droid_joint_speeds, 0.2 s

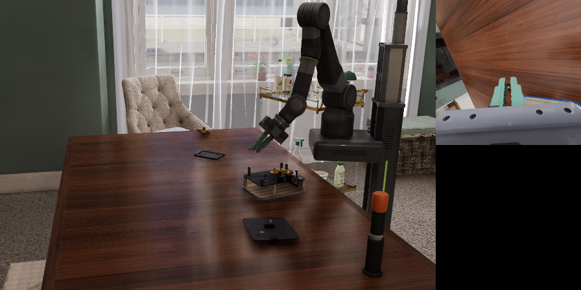R joints -52 43 116 -121 28 69, 422 374 867, 66 19 -73, -73 -9 -68, 8. Torso joints 435. Base. Camera 437 2220 1403, 7 -96 -27, -100 -8 1

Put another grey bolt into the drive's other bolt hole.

[-0.44, 0.09, 0.01, 0.11, 0.50, -0.84, 1.00, 0.000, 0.000, 0.000, 0.00]
